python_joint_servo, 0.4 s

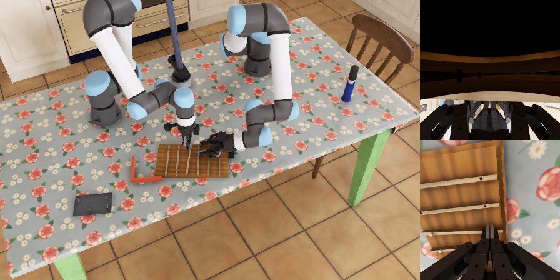R joints 18 12 125 137 90 -39, 451 -152 808, 0 0 -100, -84 54 0, 0. L joints 18 42 97 107 26 55, 491 -93 802, -50 -78 -37, 84 -54 1, 51. Camera 1603 -565 2151, -62 28 -73, 42 91 -1
right.servo_j([0.314, 0.212, 2.188, 2.396, 1.569, -0.682])
right.gripper.move(0.000)
left.servo_j([0.322, 0.732, 1.691, 1.865, 0.454, 0.958])
left.gripper.move(0.051)

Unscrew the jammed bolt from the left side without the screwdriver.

right.servo_j([0.310, 0.204, 2.196, 2.396, 1.569, -0.686])
right.gripper.move(0.013)
